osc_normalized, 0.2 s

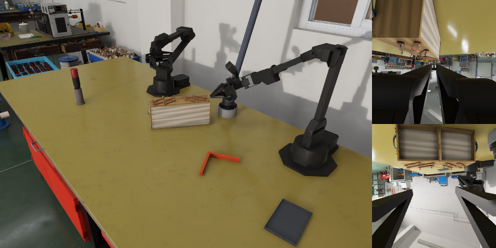R 197 -277 222, 35 88 -32, -93 37 -2, 66. L 172 41 172, 65 -64 -42, 69 72 -3, 6. Camera 1002 781 664, -58 -64 -50, -74 67 1

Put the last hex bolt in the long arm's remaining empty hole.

[0.000, 0.000, 0.000, 0.000, 0.000, 0.000, -1.00, -0.063, -0.109, -0.030, -0.008, -0.043, -0.162, 1.00]
